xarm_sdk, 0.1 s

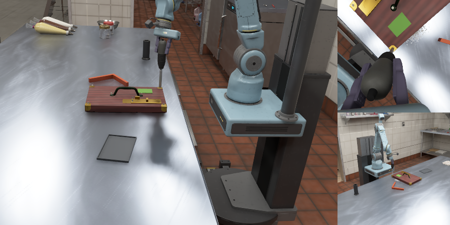R 439 -46 197, 18 30 -94, 86 -51 0, 34. Base. Camera 579 1364 586, -13 -89 -43, -99 11 7
arm.set_servo_cartesian([439.2, -45.8, 197.1, -179.8, -20.6, 59.2])
arm.set_gripper_position(403)
base.move(0.0, 0.0, 0.0)

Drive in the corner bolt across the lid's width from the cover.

arm.set_servo_cartesian([439.3, -45.8, 193.1, -179.9, -20.3, 59.3])
arm.set_gripper_position(0)
base.move(0.0, -0.1, 0.0)
